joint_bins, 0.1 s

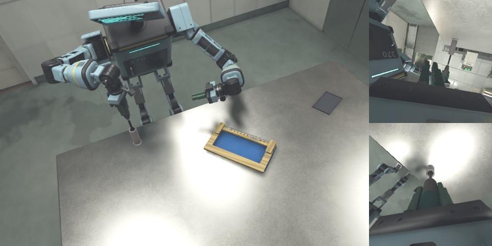R joints 145 39 -100 95 110 -93 -4, 529 -199 255, 1 1 -100, 86 -51 0, 36. L joints 71 37 -30 87 124 -93 107, 485 156 146, -34 -90 -25, 93 -36 0, 8. Torso joints 351. Base. Camera 1545 -133 1197, -65 13 -75, 33 94 -12

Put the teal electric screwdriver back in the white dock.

126 129 125 131 126 132 129 0 128 128 128 128 128 128 129 20 127 128 128 128
